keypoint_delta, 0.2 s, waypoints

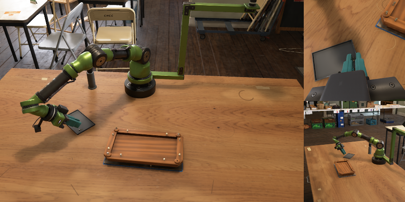R -319 773 831, 58 73 37, 57 -4 -82, 10. Camera 830, 1 61 79, 100 -1 0

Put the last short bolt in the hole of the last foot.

R495513506507495499504497497
